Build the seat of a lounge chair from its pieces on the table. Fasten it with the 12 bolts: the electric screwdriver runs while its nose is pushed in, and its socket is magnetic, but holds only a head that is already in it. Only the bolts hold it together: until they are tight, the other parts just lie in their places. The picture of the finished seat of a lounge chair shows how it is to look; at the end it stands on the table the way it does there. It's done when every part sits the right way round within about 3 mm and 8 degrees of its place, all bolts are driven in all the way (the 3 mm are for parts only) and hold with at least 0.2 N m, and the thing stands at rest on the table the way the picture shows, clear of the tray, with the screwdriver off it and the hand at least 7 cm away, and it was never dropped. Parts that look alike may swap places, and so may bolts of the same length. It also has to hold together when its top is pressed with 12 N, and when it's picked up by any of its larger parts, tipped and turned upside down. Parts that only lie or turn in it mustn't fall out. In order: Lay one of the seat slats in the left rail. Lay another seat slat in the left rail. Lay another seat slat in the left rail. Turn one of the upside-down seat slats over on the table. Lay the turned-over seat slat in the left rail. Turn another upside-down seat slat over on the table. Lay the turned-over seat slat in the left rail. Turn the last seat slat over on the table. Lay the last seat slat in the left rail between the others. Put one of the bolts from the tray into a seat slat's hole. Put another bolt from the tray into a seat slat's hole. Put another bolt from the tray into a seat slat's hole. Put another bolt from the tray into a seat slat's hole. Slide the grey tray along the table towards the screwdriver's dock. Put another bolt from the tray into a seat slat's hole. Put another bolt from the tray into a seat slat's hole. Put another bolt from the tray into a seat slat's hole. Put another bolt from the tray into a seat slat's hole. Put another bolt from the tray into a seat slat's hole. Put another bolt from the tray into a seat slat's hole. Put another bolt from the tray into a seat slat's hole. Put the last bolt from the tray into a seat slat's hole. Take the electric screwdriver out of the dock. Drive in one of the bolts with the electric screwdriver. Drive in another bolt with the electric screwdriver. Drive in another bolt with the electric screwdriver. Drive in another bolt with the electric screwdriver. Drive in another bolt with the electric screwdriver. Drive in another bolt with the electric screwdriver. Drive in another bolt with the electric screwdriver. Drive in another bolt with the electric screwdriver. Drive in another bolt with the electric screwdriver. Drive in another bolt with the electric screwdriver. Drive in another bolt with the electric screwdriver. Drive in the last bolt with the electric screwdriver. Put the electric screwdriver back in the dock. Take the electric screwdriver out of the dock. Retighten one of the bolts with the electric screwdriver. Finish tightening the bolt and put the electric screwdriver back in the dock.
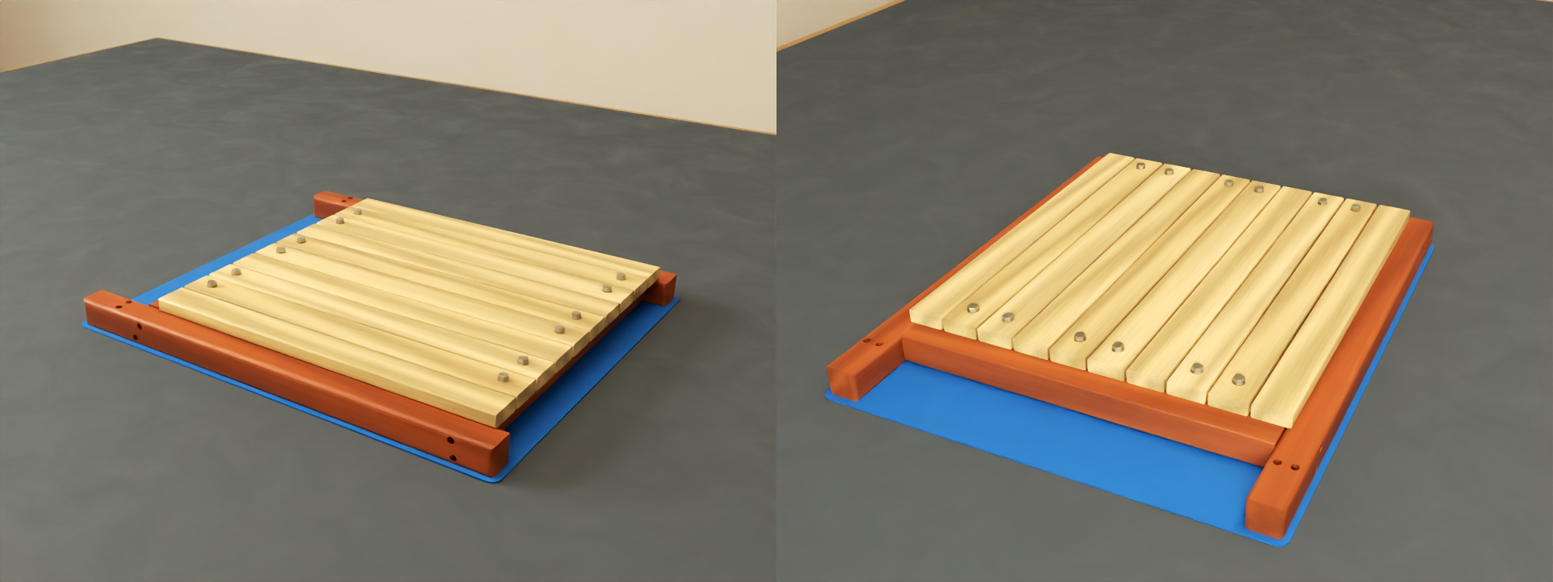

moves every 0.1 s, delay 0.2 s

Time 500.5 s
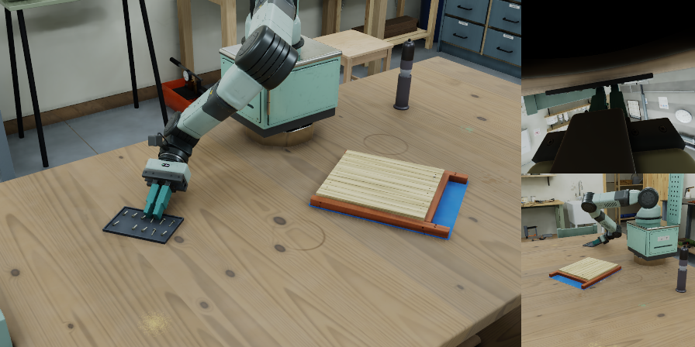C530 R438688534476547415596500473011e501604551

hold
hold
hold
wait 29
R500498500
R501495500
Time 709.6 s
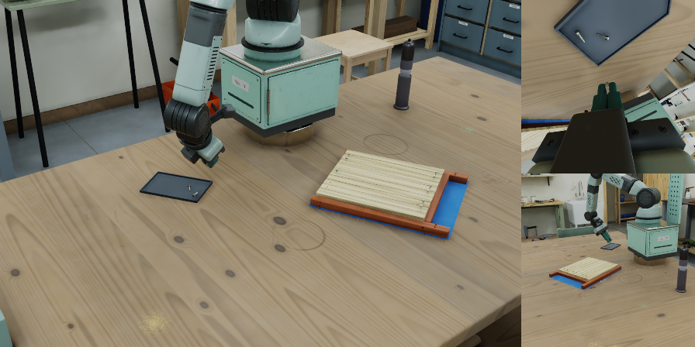C530 R471675575512580559424469558006e484554565

R553496506486506512500
R555496506485506511500
R554497506485507511500
R552497507486507510500
R550498507486506509500
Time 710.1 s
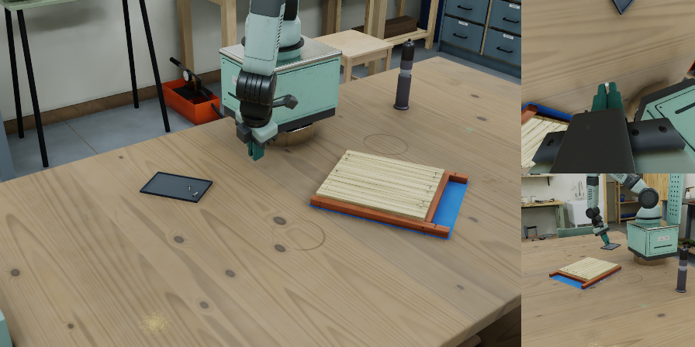C530 R501673578496594535440470574006e517538574

R550499506486506509500
R551500506485507509500
R550501505485507509500
R549503505485506508500
R546505504485506508500
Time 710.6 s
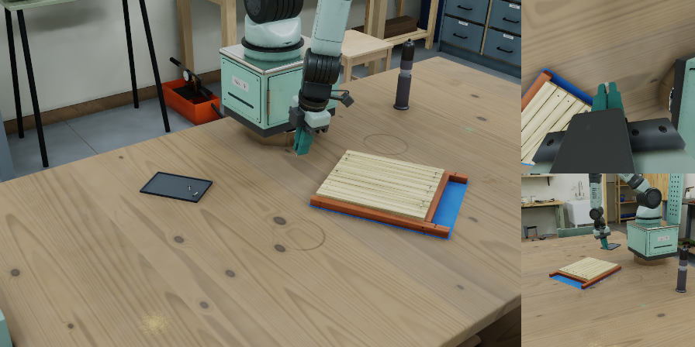C530 R527672580482598511454482587006e551536591

R539507504486505507500
R530509503488504505500
R521511502491503504500
R513511501494502503500
R507508500497501501500
